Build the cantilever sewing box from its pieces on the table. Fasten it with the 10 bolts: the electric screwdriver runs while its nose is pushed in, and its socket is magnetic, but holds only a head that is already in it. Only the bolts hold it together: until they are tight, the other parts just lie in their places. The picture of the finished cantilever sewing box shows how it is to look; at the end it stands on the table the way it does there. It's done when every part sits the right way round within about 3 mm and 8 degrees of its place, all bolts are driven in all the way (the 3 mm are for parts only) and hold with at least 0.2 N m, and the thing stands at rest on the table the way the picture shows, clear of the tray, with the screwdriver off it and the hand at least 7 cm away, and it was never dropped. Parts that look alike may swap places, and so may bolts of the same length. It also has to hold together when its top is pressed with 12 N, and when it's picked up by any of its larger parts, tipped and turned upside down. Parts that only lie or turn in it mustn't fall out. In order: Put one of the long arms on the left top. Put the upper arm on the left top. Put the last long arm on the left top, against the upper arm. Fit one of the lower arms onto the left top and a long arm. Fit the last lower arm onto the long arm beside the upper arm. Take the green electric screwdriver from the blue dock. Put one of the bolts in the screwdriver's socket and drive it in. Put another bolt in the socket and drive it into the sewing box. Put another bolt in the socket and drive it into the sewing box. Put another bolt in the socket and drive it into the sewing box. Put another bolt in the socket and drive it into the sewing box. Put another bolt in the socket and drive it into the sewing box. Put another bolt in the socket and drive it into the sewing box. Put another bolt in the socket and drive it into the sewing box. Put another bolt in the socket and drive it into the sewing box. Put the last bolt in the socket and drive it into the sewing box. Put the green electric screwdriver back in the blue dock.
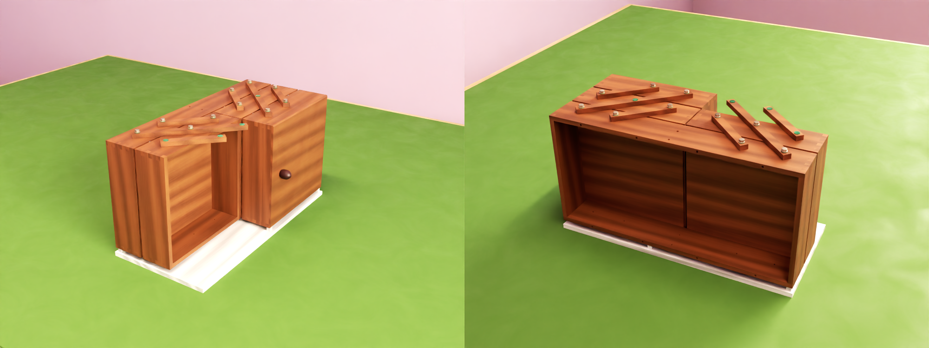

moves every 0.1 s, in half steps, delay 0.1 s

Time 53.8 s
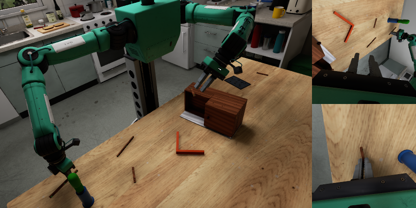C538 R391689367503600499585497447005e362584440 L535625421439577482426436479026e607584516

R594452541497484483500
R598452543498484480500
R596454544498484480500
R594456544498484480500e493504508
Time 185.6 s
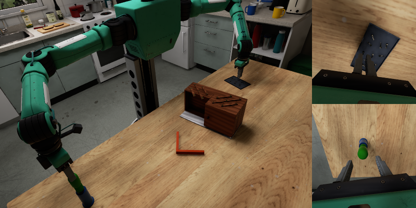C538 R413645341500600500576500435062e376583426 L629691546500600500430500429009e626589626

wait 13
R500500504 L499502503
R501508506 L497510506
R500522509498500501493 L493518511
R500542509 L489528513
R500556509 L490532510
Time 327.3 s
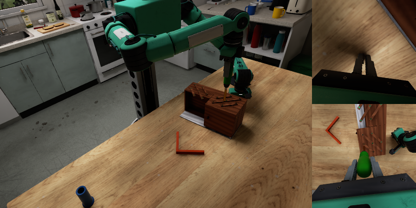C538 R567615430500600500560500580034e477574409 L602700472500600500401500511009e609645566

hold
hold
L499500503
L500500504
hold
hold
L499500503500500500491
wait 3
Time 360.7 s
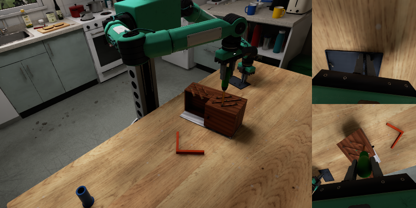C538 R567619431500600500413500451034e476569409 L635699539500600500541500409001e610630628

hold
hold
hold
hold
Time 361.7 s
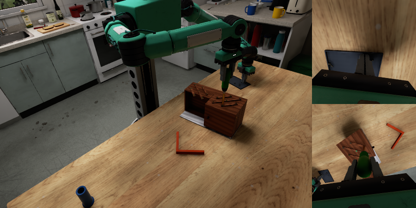C538 R567621431500600499413500451034e476569409 L635699539501600499541499409001e609630629

R497506499 L497476495499500503500
R496508500 L490458483498502508500
R496508500 L480448468494502517500
R497508499 L468452451489500525500
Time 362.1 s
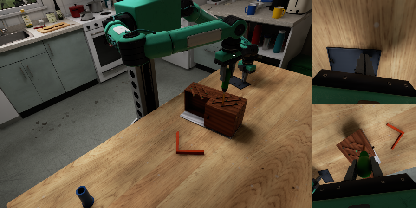C538 R567621431501600499413500451034e476569409 L634694538498600499540500408001e610629628

L461460439487500530500
R497508502 L461466435486500533500
L464468436486502533500
L465466437486502533500
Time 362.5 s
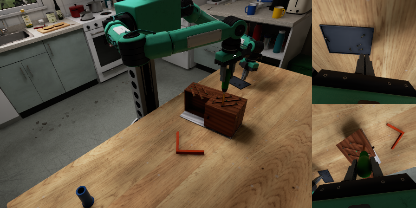C538 R567621431500600499413500451034e476570409 L627685526477597490540500408001e611634620

R496506500 L466464436486500533500
L465464437486500533500
L465464437485500534500
R497508502 L465464437485502534500
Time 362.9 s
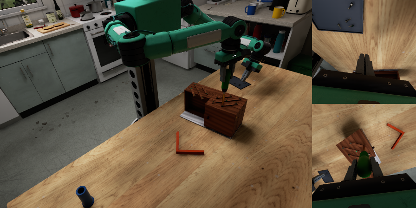C538 R567621431501600499413500451034e476570409 L620678512454587481539501408001e611640609

L466464436486502533500
R497508502 L463464434486500533500
L463464434486500533500
R497508502 L462464437485500531500
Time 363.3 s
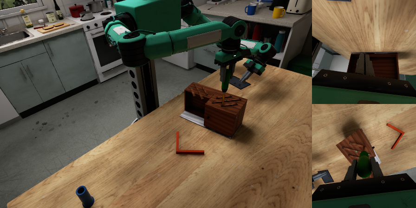C538 R567622431501600499413500451034e476570409 L612671498434570473538501408001e610645597

L464464440485500531500
L467462438486500533500
L468460435485502534500
L468462435485502534500
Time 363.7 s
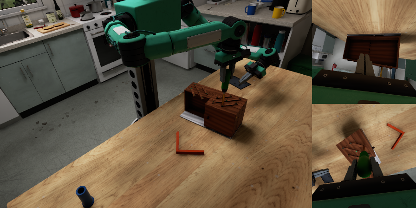C538 R567622431501600499413500451034e476570409 L605663485419549468538501407001e606650584

R498508501 L469462437486500533500
L472462442489500529500
L474464450489500525500
L480474465492500518500
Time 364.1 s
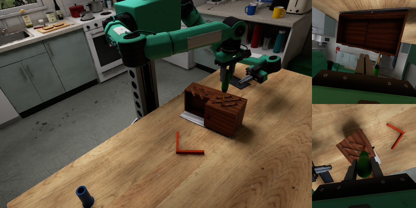C538 R567622431500600499413500451034e476570409 L599655471410525465536501407001e602653570

L489486481495498512500
hold
L497498499
R497508502
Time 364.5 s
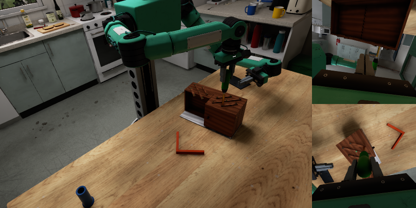C538 R567622431500600499413500451034e476570409 L597652466408514463537500407001e599654565

hold
hold
hold
hold
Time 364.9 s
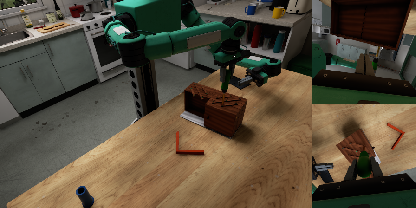C538 R567622431501600499413500451034e476570409 L596652466408514463537500407001e599654565

hold
hold
hold
hold
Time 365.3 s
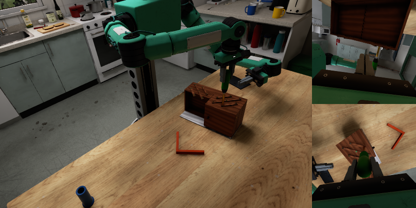C538 R567622431501600499413500451034e476570409 L596652466408514463537500407001e599654565

hold
R497508502
hold
hold
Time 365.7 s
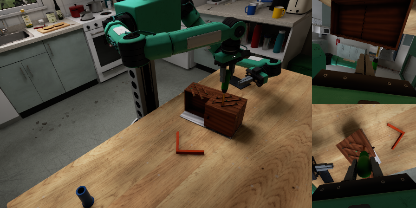C538 R567622431501600499413500451034e476570409 L596652466408514463537500407001e599654565

hold
R497508502
hold
R497508502
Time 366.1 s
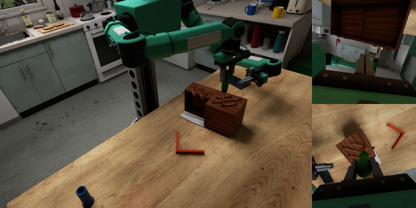C538 R567622431501600499413500451034e476570409 L596652466408514463537500407001e599654565

R497508502
hold
hold
hold
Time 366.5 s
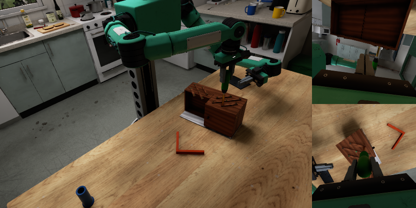C538 R567623431501600499413500451034e476570409 L596652466408514463537500407001e599654565

hold
hold
hold
hold
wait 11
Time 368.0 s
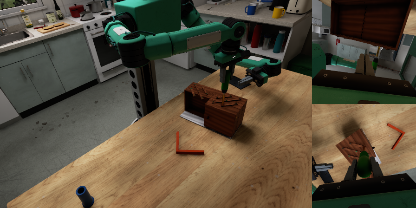C538 R567623431501600499413500451034e476570409 L596652466408514463537500407001e599654565

hold
hold
hold
hold
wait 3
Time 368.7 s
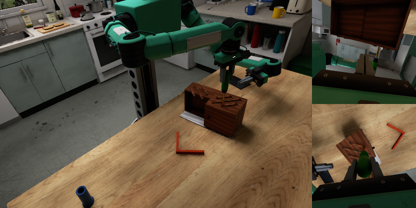C538 R567623431501600499413500451034e476570409 L596652466408514463537500407001e599654565

hold
hold
hold
hold
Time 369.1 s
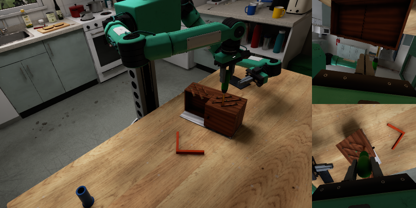C538 R567623431501600499413500451034e476570409 L596652466408514463537500407001e599654565

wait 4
R496478500
R492434498
R494416501
R503424510
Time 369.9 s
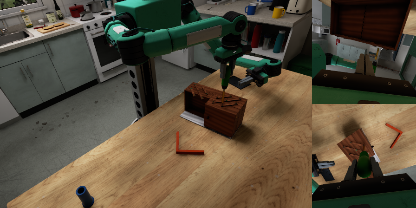C538 R566614431500600500413500451034e475568409 L597652466408514463537500407001e599654566

R518452527
R535474542
R549486557
R557492569
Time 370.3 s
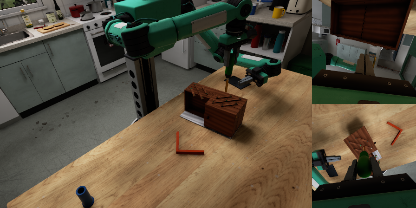C538 R571606437500600500413500451034e480562412 L596652466408514463537500407001e599654566

R560496574
R559496577
R557496576
R554496571
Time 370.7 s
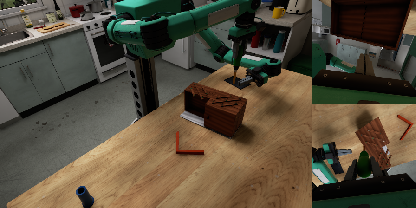C538 R585605453500600500413500451034e495561421 L597652466408514463537500407001e599654566

R546498561
R537500548
R524500535
R515498522
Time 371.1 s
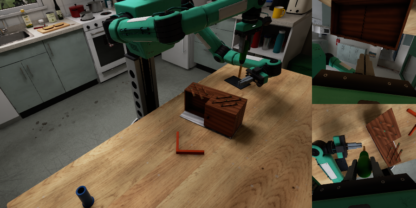C538 R595606465500600500413500451034e507560430 L597652466408514463537500407001e599654566

R505496513
hold
hold
hold
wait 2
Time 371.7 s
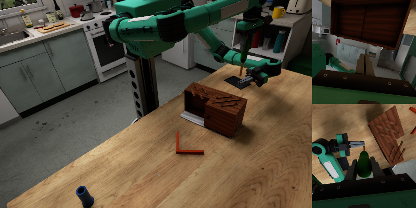C538 R597606467500600500413500451034e510560433 L597652466408514463537500407001e599654566

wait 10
R497498499
R499506498
R498516497
R499524494
R499526494
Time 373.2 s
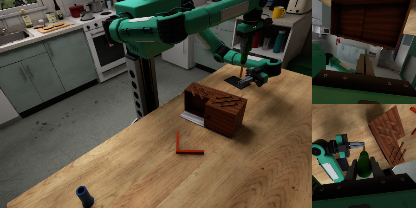C538 R597609467500600500413500451034e510561433 L597652466408514463537500407001e599654566

R498520497
R497514499
R497508499 L497496502
R496510500
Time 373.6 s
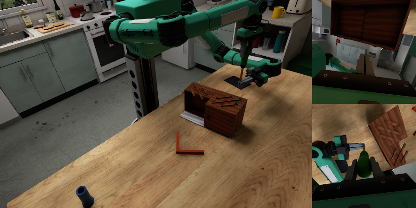C538 R597613466500600500413500451034e510564432 L597652466408515463537500407001e599654566

R495510498
R495510498
hold
R497510502
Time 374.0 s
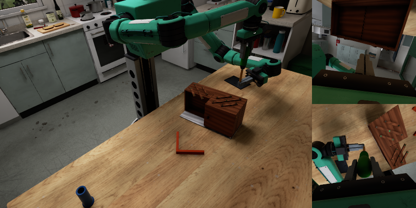C538 R597614466500600500413500451034e510564432 L597653466408515464537500407001e599654566

R497510502
R496510500
hold
R496508500
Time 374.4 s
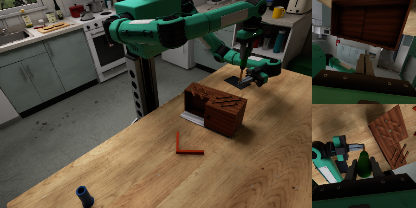C538 R597615466500600500413500451034e510565432 L597652466408515463537500407001e599654566

R496504500
R496500500
R496496500
R496496500
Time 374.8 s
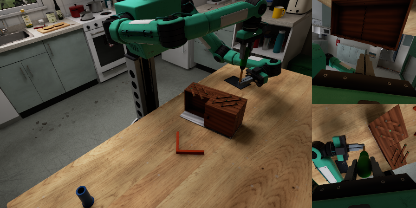C538 R597614466501600500413501451034e510565431 L597652466408515464537500407001e599654566

hold
R496498500
hold
hold
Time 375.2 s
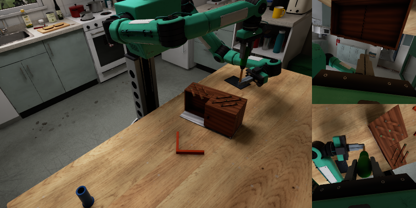C538 R597614466501600500413501451034e510565431 L597652466408515463537500407000e599654566

hold
hold
hold
hold
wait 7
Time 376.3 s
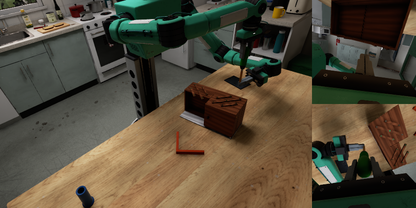C538 R597614466501600500413501451034e510565431 L597652466408515463537500407000e599654566

hold
hold
hold
hold
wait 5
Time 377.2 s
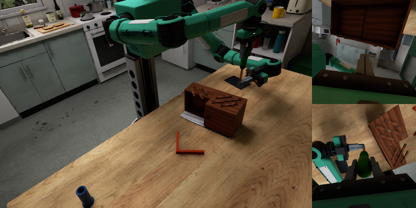C538 R597614466501600500413501451034e510565431 L597652466408515463537500407000e599654566

hold
hold
hold
hold
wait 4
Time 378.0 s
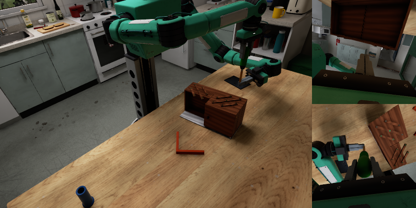C538 R597614466501600500413501451034e510565431 L597652466408515463537500407000e599654566

hold
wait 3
L498498501500502500515
L498498501500502500509
hold
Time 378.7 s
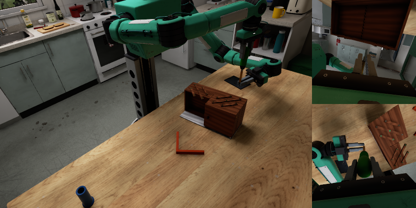C538 R597614466500600500413500451034e510565431 L597652466408514464536500407017e599654565

L496498500
R497492502 L499498503
R498484501 L508496507
R497474499 L522498518500500496500
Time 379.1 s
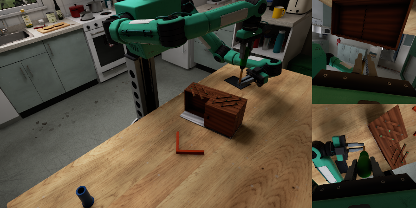C538 R597614466500600500413500451034e510565432 L597652466408514464536500407010e599654565

R496466500 L535506533501504486500
R492468498 L541516548501508477504
R486476492 L537524553502510471500e544466533
R477486479 L528530553502512467500e547462542
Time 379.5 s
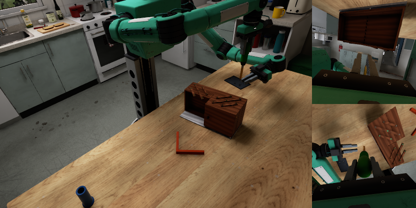C538 R596608465500600500413500451034e510562432 L605654474409525468533496406014e603651569

R461498464 L523532553503512464500
R449508451 L521532553504512466500e529472539
R441514444 L521530553504512466500e534462543
R444516446 L521526553504512466503
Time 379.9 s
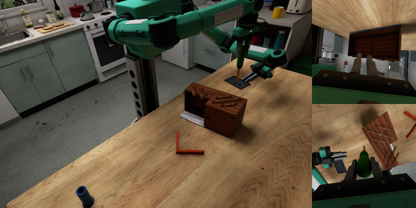C538 R588609457501600500413501451034e502562426 L611662485416548476522491403014e611644579

R456516458 L518524556502512467500
R470518476 L518524556502512467494
R483516491 L524524558503512464500
R493512499 L527526556503512464500
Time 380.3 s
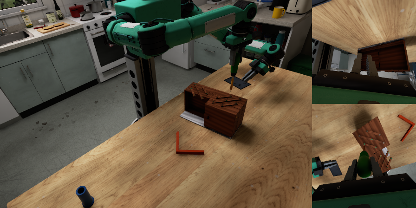C538 R580613449501600500413500451034e493565418 L615668497429568484511489401011e616638590

L529526555502512467500
L529526555502512467500
L525530552504512466500
L524528551504512466500
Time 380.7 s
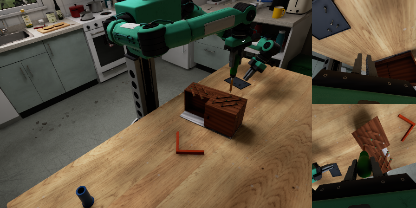C538 R580615449500600500413500451034e492566418 L622674509448585491499489401011e618634600

L527524551502512467500
R497496499 L528520553502510467500
L528520553504510466500
L528522553504512466500
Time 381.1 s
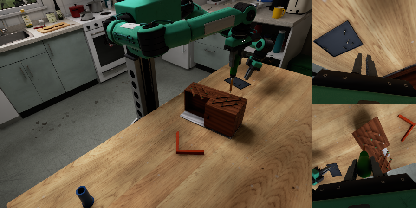C538 R580615449500600500413500451034e492566418 L629680520470595496489492401011e618629610

L530522552502512467500
L528526549502512467500
L521532541502510471500
L514532529503506480500
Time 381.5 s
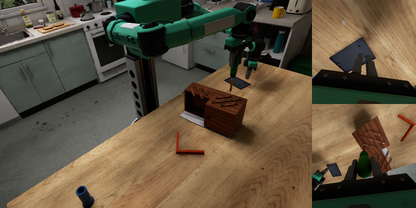C538 R580615449500600500413500451034e492566418 L635686531494600499479498402011e617624621

L506526515501502490500
L498516505
hold
hold
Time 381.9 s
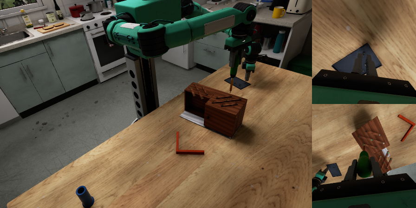C538 R580615449500600500413500451034e492566418 L636691534500600500477500403011e616623624

hold
hold
hold
hold
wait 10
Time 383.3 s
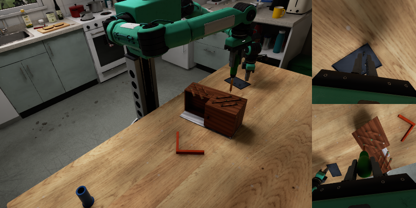C538 R580615449500600500413500451034e492566418 L636691534500600500477500403011e616623624

hold
hold
hold
hold
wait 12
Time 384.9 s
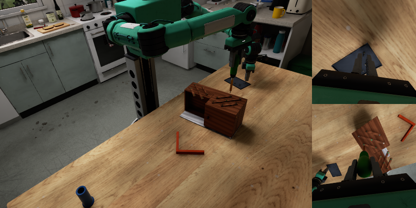C538 R580615449500600500413500451034e492566418 L636691534500600500477500403011e616623624

hold
hold
hold
hold
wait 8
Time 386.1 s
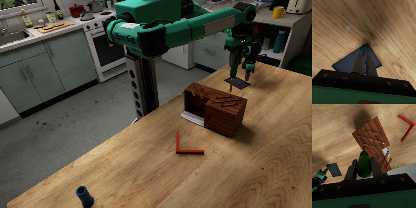C538 R580615449500600500413500451034e492566418 L636691534500600500477500403011e616623624

hold
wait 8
R496498500 L497500499
R497504499 L494508501
R500512496 L486516503
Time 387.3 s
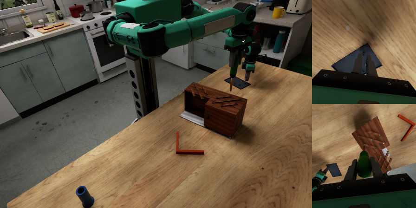C538 R580615449500600500413500451034e492566418 L636691533500600500477500403011e616623624

R501516497 L481524504
R497514499 L481530504
R496510500 L486526503
R497506499 L492516502499502498496
